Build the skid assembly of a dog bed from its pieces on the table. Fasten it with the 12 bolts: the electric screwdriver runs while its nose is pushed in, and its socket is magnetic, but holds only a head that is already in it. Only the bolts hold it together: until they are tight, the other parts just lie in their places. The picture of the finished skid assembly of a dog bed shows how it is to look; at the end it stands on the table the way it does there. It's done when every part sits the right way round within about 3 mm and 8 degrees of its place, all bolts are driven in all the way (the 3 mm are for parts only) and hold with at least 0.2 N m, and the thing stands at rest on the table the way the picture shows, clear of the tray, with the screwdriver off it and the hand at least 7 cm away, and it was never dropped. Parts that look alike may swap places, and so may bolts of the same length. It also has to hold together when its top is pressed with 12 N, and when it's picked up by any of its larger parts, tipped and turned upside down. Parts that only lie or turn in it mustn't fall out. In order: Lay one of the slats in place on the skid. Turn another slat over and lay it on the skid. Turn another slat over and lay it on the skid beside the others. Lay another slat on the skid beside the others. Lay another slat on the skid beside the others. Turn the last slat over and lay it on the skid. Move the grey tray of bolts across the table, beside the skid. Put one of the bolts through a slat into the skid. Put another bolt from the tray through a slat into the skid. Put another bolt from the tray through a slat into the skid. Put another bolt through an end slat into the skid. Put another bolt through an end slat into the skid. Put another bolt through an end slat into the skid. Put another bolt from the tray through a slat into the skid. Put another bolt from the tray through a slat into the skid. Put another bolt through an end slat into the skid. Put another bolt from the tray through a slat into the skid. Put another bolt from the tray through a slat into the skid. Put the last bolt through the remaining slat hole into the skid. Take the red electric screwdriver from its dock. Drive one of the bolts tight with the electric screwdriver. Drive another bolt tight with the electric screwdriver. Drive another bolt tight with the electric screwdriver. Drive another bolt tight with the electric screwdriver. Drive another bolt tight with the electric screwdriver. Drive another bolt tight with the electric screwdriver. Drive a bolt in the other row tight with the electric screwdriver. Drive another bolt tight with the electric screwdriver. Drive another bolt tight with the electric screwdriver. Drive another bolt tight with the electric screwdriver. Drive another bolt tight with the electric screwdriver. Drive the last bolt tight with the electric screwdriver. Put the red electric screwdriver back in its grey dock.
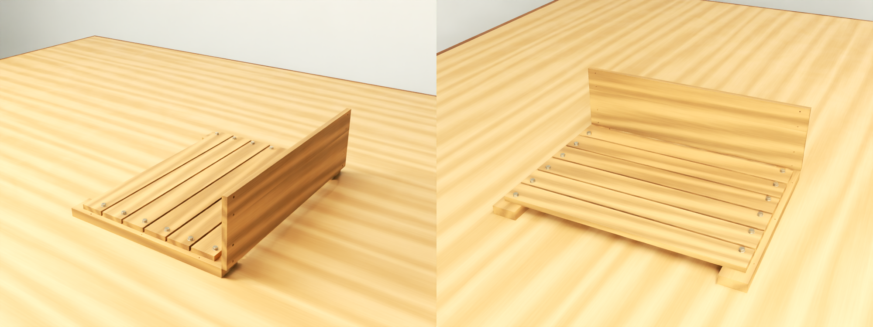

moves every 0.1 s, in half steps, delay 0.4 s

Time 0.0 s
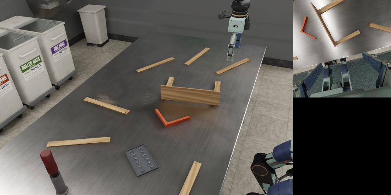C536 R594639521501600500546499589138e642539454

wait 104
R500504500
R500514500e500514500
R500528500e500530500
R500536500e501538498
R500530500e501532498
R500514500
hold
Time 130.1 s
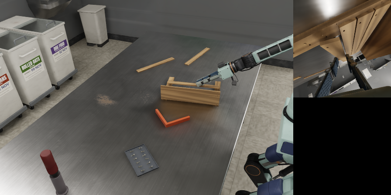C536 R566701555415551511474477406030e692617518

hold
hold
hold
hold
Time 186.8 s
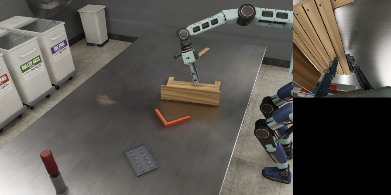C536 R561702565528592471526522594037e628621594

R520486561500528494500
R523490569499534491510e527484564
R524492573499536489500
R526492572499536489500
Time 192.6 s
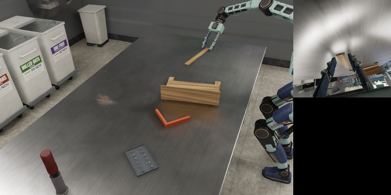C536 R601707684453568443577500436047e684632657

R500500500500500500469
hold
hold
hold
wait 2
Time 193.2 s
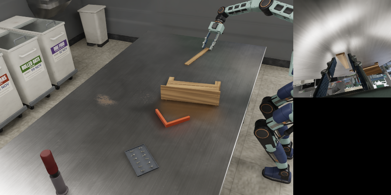C536 R601707684453568443577500436043e685631657

hold
hold
hold
hold
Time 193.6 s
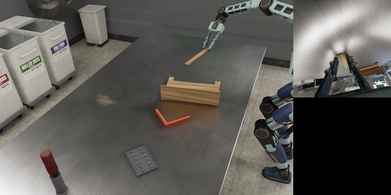C536 R601707684453568444577500436030e685631657

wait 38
R500496500
R499488502
R496470499503500499500
R491448490506496496500
R487428483509492492500
R480416477512486489500
R474412470517482487500
R468414464522480484500
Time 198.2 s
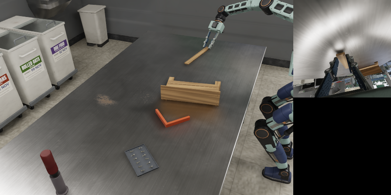C536 R600704684453568444577500436030e685628657

R464420463527480484500
R464426463527478484500
R466432463526478485500
R466436463528478486500
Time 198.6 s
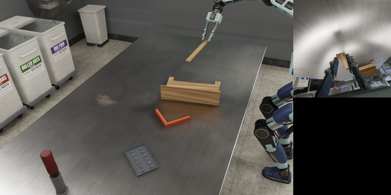C536 R595684678466579448583500445030e678609651

R468438464529478489500
R468444464529478489500
R468450464528478491500
R467452461530478493500
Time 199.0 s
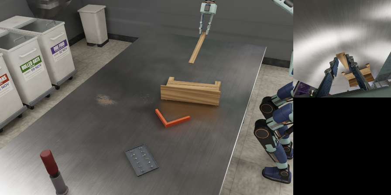C536 R588669671483591462591500459030e667597639

R465452459532478494500e473466449
R463454460532478494500
R463458460529478495500
R464458463530478498500
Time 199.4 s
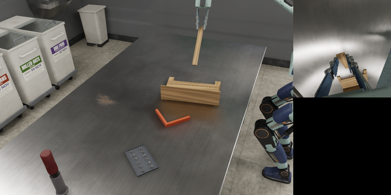C536 R581658664494598479596500472030e660591630

R464458463532478498500
R461462464532480500500
R461466464531478502500
R461468464531478502500
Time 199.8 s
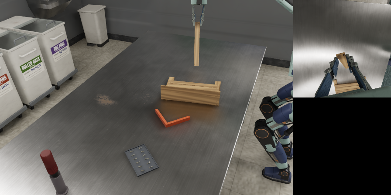C536 R572647654501600505600500491030e654582616

R464468463530478504500
R465470461530478504500
R467472461530478506500
R465476461529478508500
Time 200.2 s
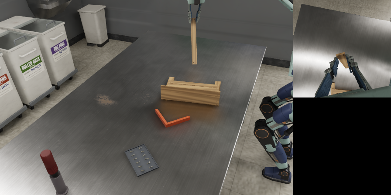C536 R564639646498596528600500507030e652576604

R462480462531478508500
R462482462530478510500
R462488462528478511500e510482472
R465494461527478513500
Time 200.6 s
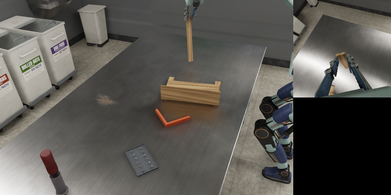C536 R558633639490588546598500522030e653572596

R464506463527480513500
R467518466525482513500
R472532471521484511500
R480542478514486509500
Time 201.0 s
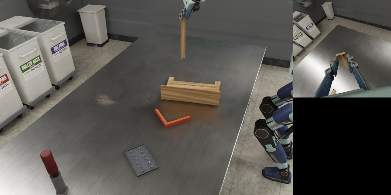C536 R548629629473572563592500539030e655566587

R489542484509490505500
R496532494
R497518501
R499506502
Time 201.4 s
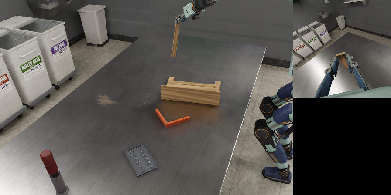C536 R542634622458557570586500551030e654566581

hold
hold
R500500500
hold
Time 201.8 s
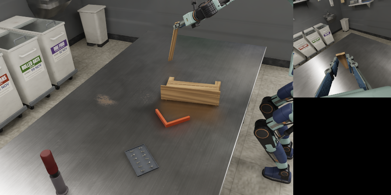C536 R541640621455555571584500554030e653567580

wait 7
R501502498
R501512498
R504522493499502497500
R513524481492502493500
R520522465483500488500
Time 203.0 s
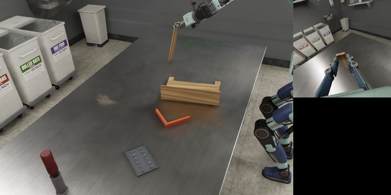C536 R541640621455555571584500554030e653567580

R531522451474500483500
R537532445468500481500
R538542443467500480500
R537550441465500478500e501502528
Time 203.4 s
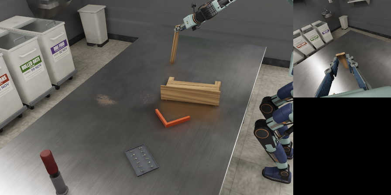C536 R543644617458561567585499553030e653567580

R535558444466500476500
R534564450466500476500
R533574452468502477500
R533582458467502478500
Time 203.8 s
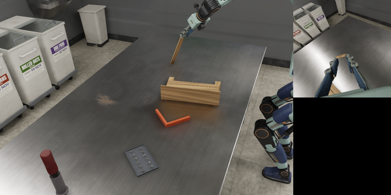C536 R551650603467579552584500554031e656565583

R531580458468500481500
R532572456472500482500
R526580460474500483500
R520582467477500486500e471544535
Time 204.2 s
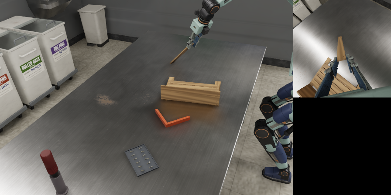C536 R559664592481593532585499553031e653568588

R518584472479500487500
R512584477482500490500
R508578484485500493500
R505572491487498494500
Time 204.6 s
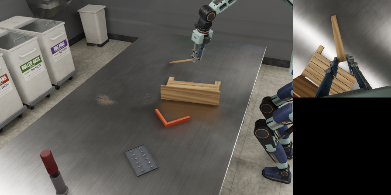C536 R564678584491598516585499553031e650573592

R503560497491498495500
R501550496494500498500
R503538497496500499500
R503528499
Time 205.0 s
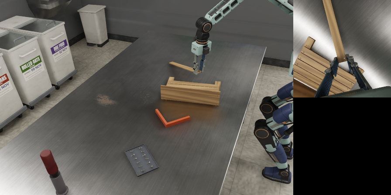C536 R567697580499600503584499554031e642585598

R500516500
R500504500500500500517
hold
hold
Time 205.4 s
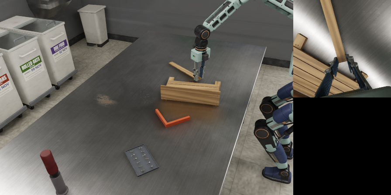C536 R567706579500600501584499554031e640590599

hold
hold
hold
hold
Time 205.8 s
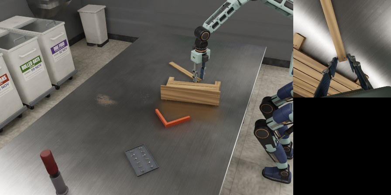C536 R567706579500600501584499554047e639591599

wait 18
R500498500
R500494500
R492488510504500501500
R482482530510500508500
R473482544517500512500e504486489
R469484549521500513500
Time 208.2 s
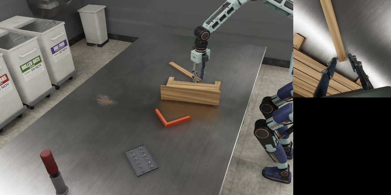C536 R567706579500600501584499554048e640590599

R466488550523500514500
R469490549523500514500
R472494545521500513500
R474498540519500513500
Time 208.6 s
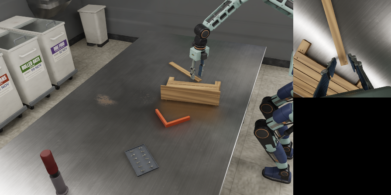C536 R564703585496600508584499554048e640588598

R482506530514500509500
R492514512
R499514504
hold
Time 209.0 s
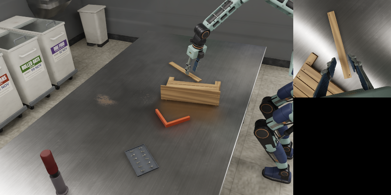C536 R556701596485596525584499554048e640586592

hold
hold
hold
hold
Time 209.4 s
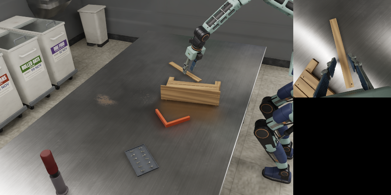C536 R554703599482594529584499554048e639588591

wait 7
R500502500
R500506500
R500510500
R500512500e497508508
R499510502
R499510502
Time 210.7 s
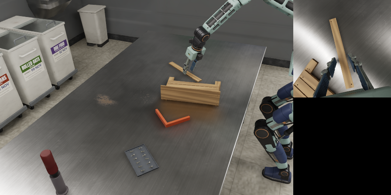C536 R555703599482594529584499554048e638588591

R499508502
R500508500
R499510502
R500500500
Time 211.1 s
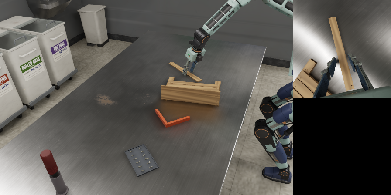C536 R555706599482594529584499554048e638589592

hold
hold
hold
hold
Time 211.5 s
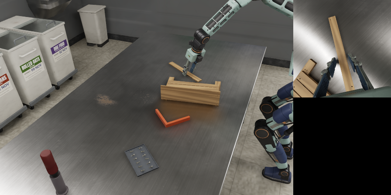C536 R554706599482594529584499554048e637590592

hold
R499500502
hold
R500500500500500500468
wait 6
